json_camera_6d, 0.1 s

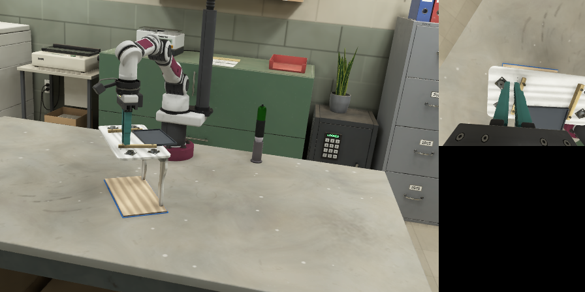R -267 -19 1373, -9 94 32, -43 -33 84, 9. Camera 669, 9 -94 -32
{"arm": {"position": [-0.267, -0.019, 1.373], "rotation": [-0.900, 0.060, -0.432, -0.426, -0.328, 0.843], "gripper": 0.009}}

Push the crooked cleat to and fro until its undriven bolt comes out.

{"arm": {"position": [-0.263, -0.017, 1.370], "rotation": [-0.902, 0.059, -0.428, -0.422, -0.329, 0.845], "gripper": 0.049}}
